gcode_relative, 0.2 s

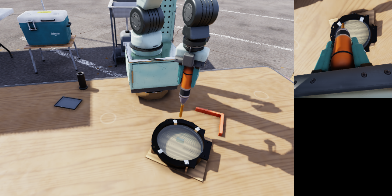R 325 54 258, 0 0 -100, 60 80 0, 37. Camera 814 -186 591, -77 16 -62, 18 98 2

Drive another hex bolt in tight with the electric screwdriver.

G91 G1 X24.9 Y27.1 Z6.1 A0.0 B0.0 C0.0 S26.5
